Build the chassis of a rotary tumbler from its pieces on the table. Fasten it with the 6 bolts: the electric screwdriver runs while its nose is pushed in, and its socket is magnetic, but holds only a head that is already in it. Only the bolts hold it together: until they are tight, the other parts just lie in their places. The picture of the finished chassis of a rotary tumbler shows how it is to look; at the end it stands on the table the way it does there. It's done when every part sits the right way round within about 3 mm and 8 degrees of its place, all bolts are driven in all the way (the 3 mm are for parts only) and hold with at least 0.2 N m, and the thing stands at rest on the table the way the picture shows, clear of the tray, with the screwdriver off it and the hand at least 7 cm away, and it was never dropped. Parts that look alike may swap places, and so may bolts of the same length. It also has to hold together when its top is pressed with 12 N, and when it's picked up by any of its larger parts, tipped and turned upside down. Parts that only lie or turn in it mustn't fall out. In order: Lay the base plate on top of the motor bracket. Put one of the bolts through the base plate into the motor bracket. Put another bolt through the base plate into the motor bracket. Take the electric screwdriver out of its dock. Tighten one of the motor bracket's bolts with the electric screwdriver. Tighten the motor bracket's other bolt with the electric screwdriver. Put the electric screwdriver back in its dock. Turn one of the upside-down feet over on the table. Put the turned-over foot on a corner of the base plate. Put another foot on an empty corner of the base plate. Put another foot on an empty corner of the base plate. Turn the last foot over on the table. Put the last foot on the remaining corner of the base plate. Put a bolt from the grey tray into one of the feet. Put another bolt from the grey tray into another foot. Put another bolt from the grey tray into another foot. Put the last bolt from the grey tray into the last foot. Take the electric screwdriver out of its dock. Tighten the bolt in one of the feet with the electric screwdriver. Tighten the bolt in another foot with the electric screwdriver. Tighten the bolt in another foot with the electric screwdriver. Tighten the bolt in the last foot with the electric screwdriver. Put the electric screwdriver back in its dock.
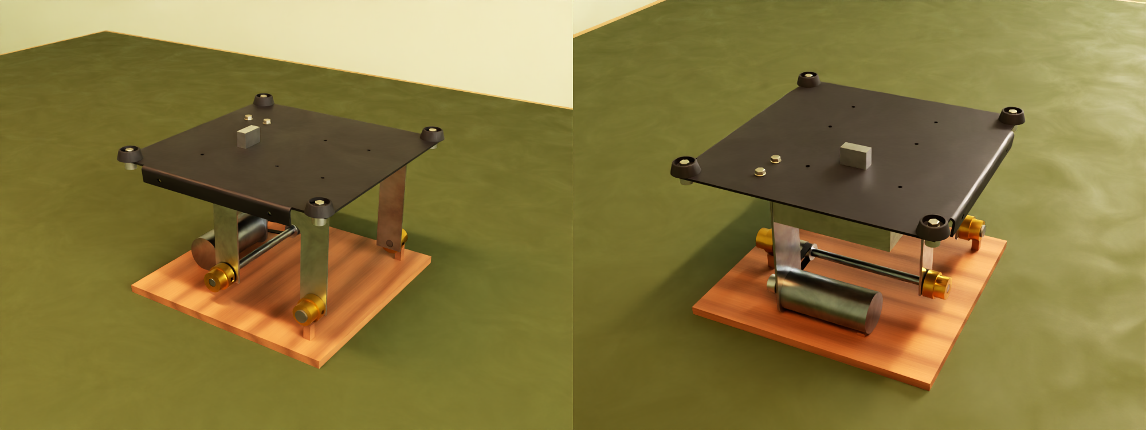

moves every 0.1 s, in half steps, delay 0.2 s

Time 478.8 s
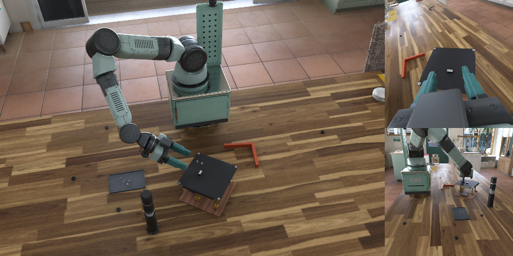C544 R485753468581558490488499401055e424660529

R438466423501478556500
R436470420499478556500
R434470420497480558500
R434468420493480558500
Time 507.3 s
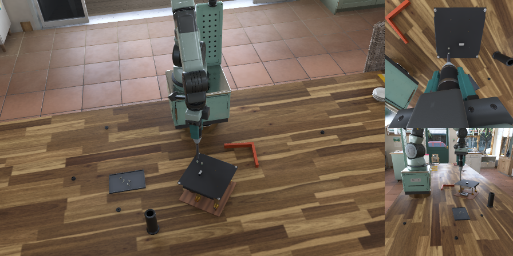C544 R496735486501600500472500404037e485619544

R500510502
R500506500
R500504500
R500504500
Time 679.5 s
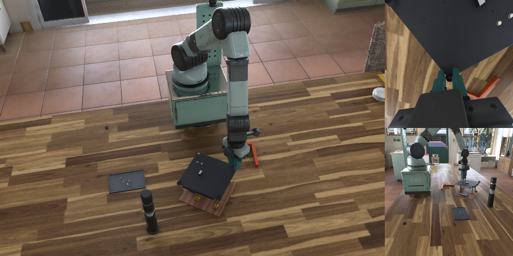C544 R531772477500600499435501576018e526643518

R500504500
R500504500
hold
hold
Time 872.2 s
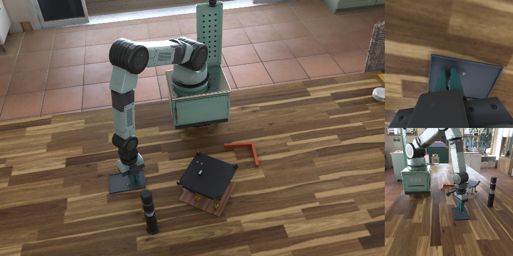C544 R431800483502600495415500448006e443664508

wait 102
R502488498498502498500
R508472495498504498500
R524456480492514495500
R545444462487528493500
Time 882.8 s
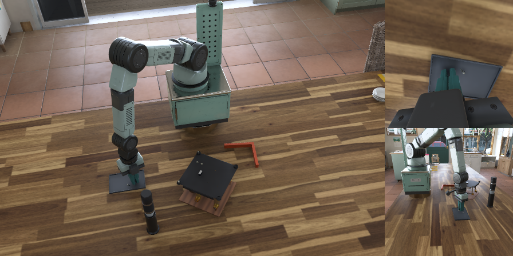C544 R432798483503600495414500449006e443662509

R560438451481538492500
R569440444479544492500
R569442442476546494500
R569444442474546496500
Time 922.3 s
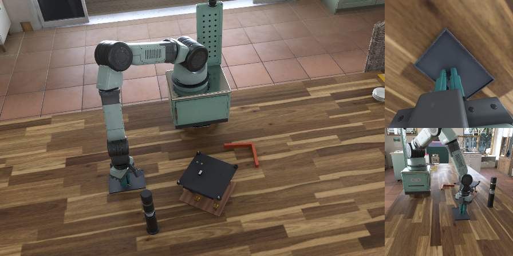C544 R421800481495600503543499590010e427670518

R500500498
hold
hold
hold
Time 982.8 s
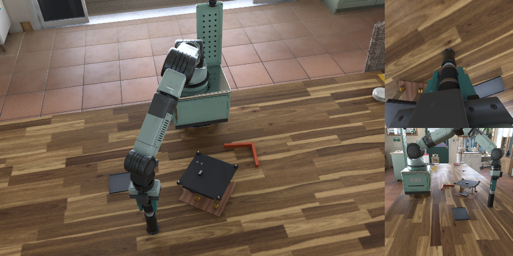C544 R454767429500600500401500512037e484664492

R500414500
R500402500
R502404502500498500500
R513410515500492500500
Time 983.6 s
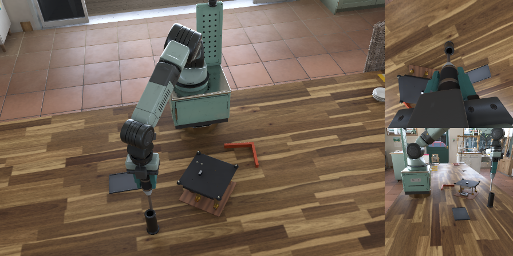C544 R458735435500600499400500503037e490644507

R564480580500462500500
R560482575500464500500
R554486569502468500500
R540496549502476500500
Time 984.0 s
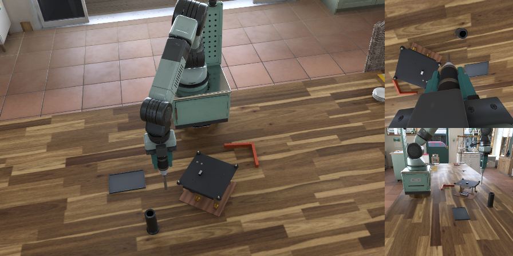C544 R472730452500600499403500475037e495631522

R522508526500486500500
R509508511
hold
hold
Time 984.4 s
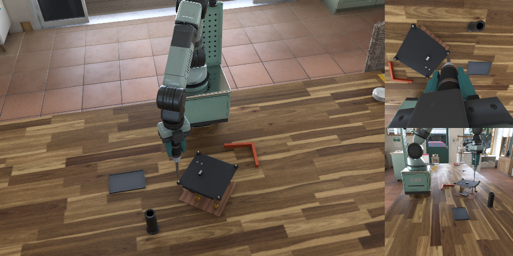C544 R479731461500600500408499460037e496627528

hold
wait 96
R500500502500510500500
R498504502500522498500
R498508502500532498500
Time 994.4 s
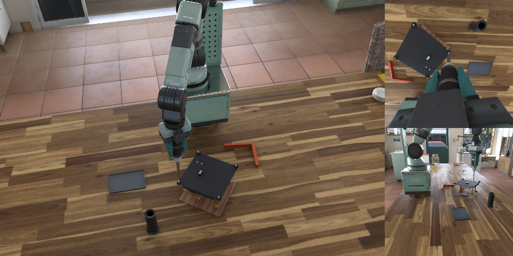C544 R479731461500600499408500461037e496627528

R498510502500538500500
R500508502500536500500
R498506500500530500500
R498504500500524500500
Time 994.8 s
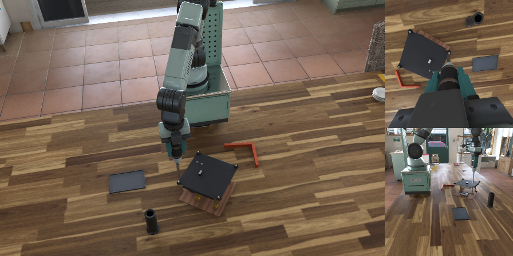C544 R479733461500600500401500485037e498628526

R498506500500518500500e512504495
R498508500500512500500
R500512500500508500500
R500512502
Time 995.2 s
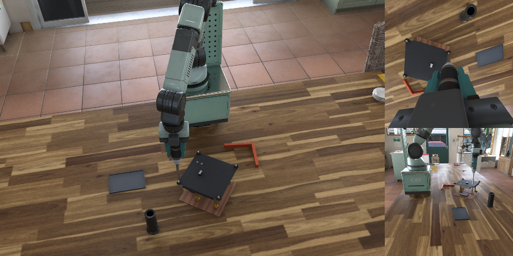C544 R479735461501600499400501502037e500629525

R500510502
R500506500
R502504500
R502502500
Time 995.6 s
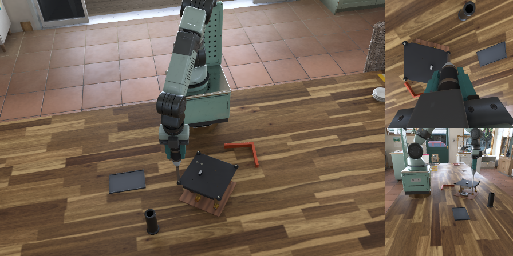C544 R478737461500600499400500504037e500630524

R502502498
R502502498
hold
hold
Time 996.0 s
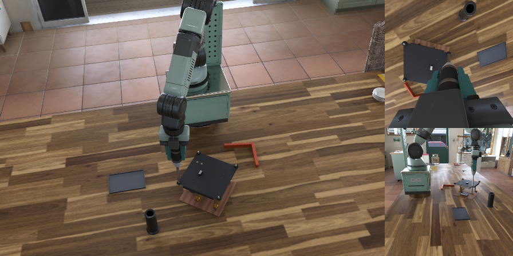C544 R479738461500600499400500504037e500630523

R500498500
hold
hold
hold
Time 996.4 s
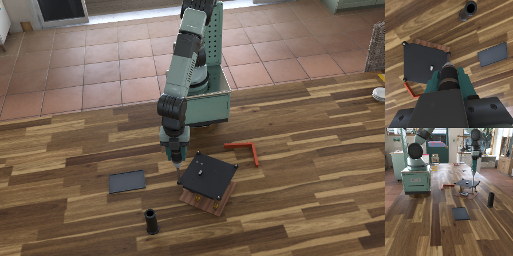C544 R479739461500600499400500504037e500630523

hold
hold
hold
hold
R500500500
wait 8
Re490498501
hold
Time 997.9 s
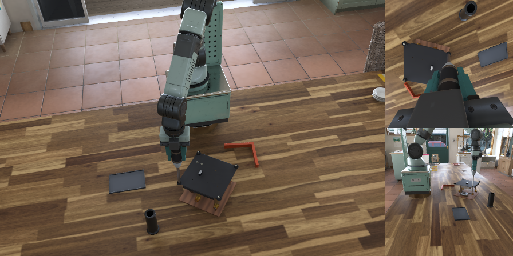C544 R479739461500600499400500504037e500630523

hold
hold
R502504500
R502506500
R500508500
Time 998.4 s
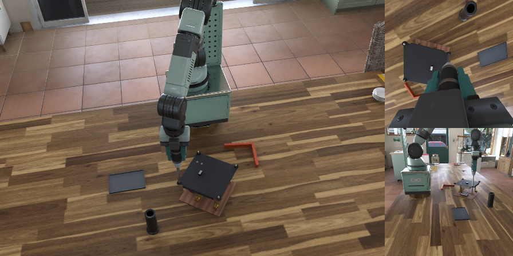C544 R479739461500600499400500504037e499630523

R500508500
R500508500
hold
R500508500
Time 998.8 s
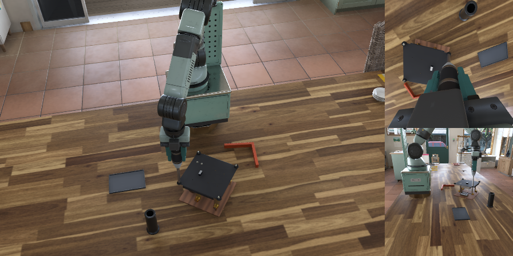C544 R479739461500600500400500504037e499630523

R500510500
hold
hold
R502510502
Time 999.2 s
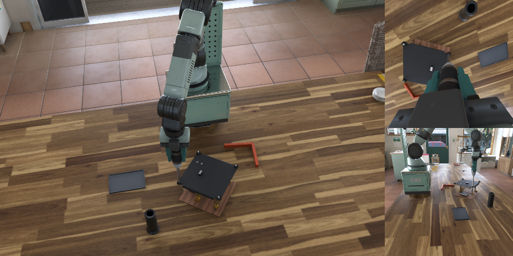C544 R479740461500600500400501504037e499630523

hold
hold
hold
hold
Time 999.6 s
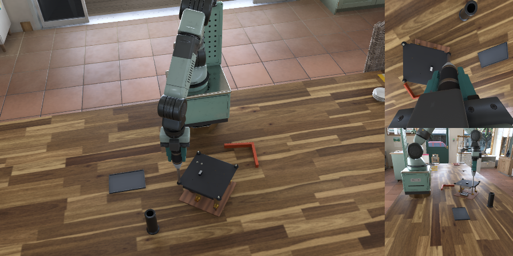C544 R479740461500600499400500504037e499630523

hold
Re478500496
R500508500
hold
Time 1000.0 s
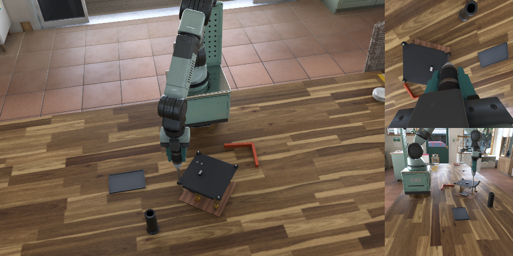C544 R479740461500600499400500504037e497630523

hold
hold
R502510500
hold
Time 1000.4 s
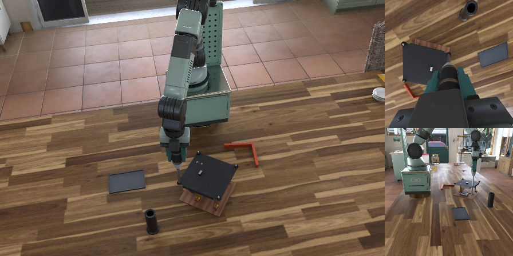C544 R479740461500600499400500504037e496630523

hold
R500510502
hold
hold
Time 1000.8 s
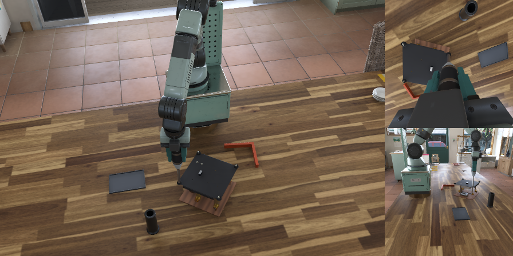C544 R479740461500600500400500504037e496630523

R502510500
hold
hold
hold
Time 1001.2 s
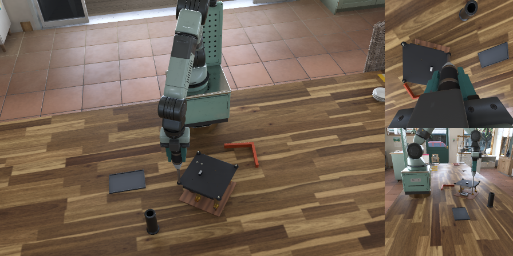C544 R479740461500600500400500504037e496630523

R500510500
hold
hold
R502510502
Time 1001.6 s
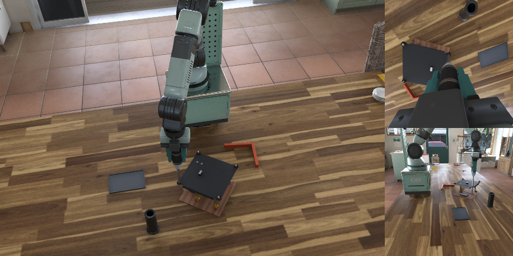C544 R479740461500600500400500504037e496630523

hold
hold
R500510500
hold
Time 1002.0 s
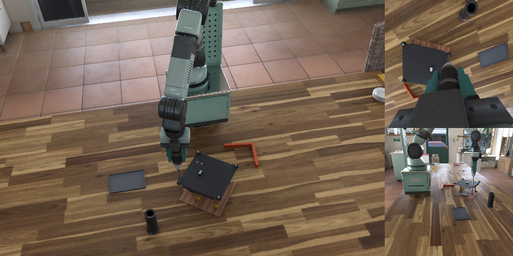C544 R479740461500600499400500504037e496630523

hold
hold
hold
R502510502
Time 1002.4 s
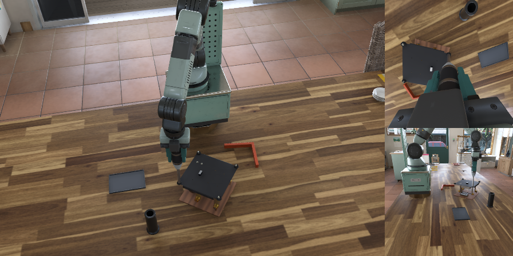C544 R479741461500600500400500504037e496630523

R500510502500502500500
hold
hold
hold
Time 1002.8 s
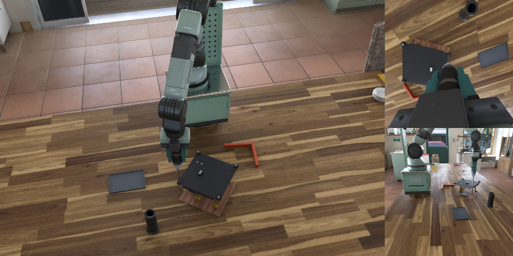C544 R479741461500600499400500504037e496630523

hold
hold
Re474500498
hold
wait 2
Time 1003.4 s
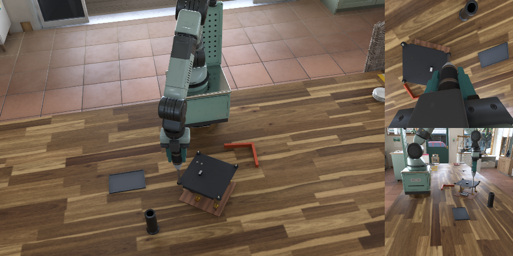C544 R479741461500600499400500504037e493630523

hold
hold
hold
hold
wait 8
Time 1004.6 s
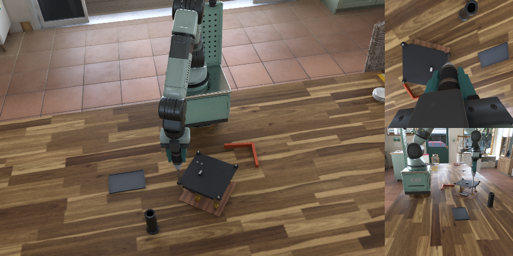C544 R479741461500600499400500504037e493630523

hold
hold
hold
hold
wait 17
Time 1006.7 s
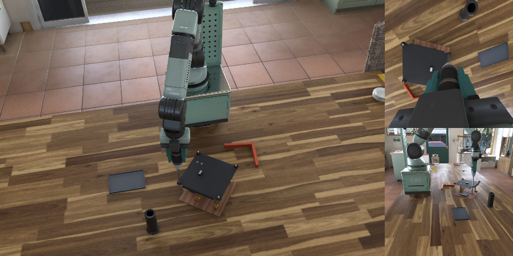C544 R479741461500600499400500504037e493630523

hold
hold
hold
hold
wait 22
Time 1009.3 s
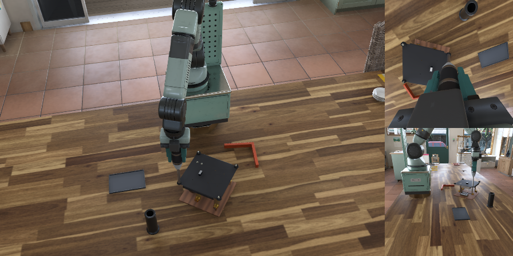C544 R479741461500600499400500504037e493630523

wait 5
R500496502
R502480504
R508468523500496500500
R514460545500492500500
R522468570500488500500
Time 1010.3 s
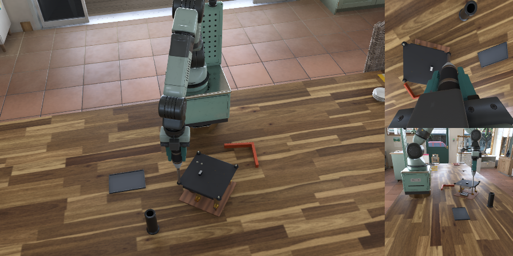C544 R479738462500600500400500504037e493628527

R529482589500484500500
R534488597500480500500
R536488597502476500500
R543486586502470500500
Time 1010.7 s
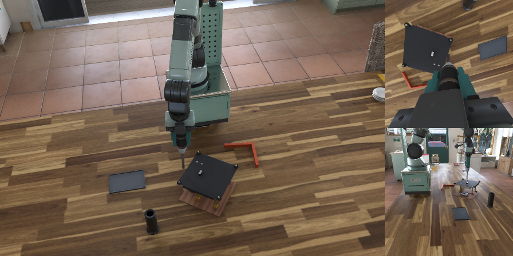C544 R485733479500600499400500493037e493620543

R548486570502464500500
R542492548500466500500
R532498523500476498500
R519500508500486498500
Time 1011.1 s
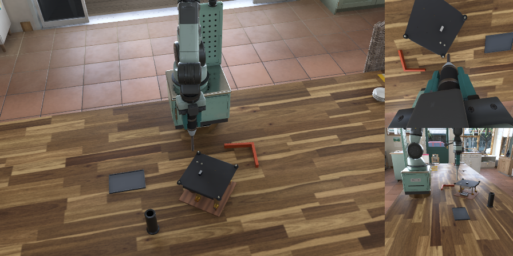C544 R495730496500600499405500470037e493616557

hold
hold
hold
hold
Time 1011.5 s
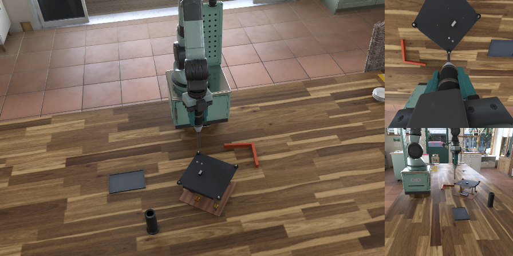C544 R498731498501600499408500462037e493616558

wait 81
R500498500500492500500
R500502500500482502500
R500506500500470502500
R500508500500462500500
R498508500500460500500
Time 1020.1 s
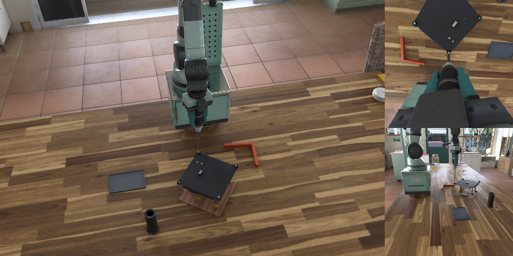C544 R498731498500600499411500454037e493616557

R498506500500466500500
R500504500500474500500
R500504500500480500500
R500506502500484500500
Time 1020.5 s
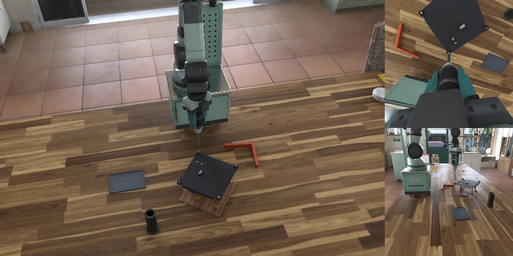C544 R498733498500600499427500431037e493616555

R498510502500488500500
R500510500500492500500
R500510500
R500508500
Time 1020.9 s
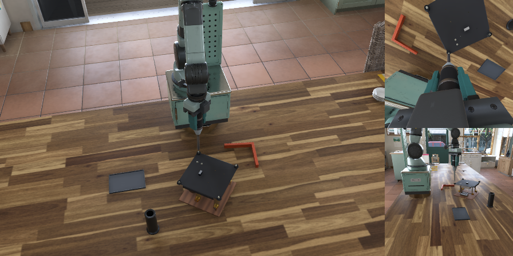C544 R497736498500600499435500424037e493617553

R500506500
R502504500
R502502500
R500502500
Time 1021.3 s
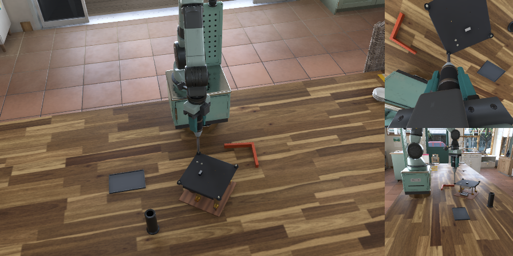C544 R498738498500600499436500423037e494617552

R500502500
hold
hold
hold
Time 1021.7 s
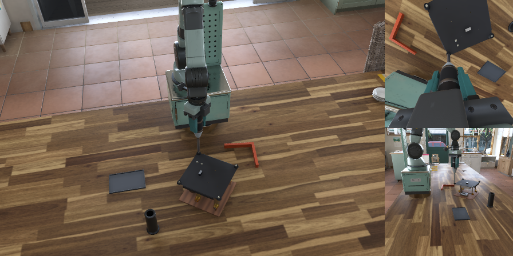C544 R498738498500600499436500423037e494617551

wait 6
R502498498
hold
R502500500
hold
R500500502
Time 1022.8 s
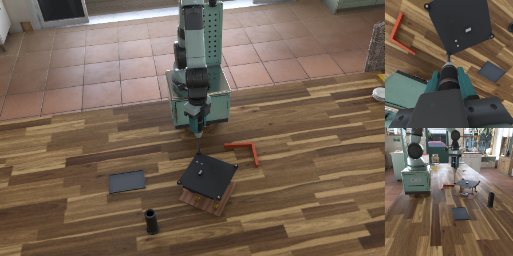C544 R498738498500600499436500423037e494617551

R498500502
hold
R498500500
hold
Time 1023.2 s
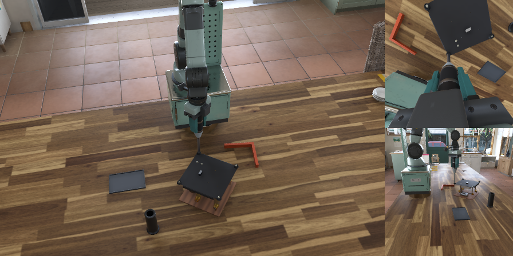C544 R498738498500600499436500423037e494617551

R498498498
R500498498
R502500498
hold
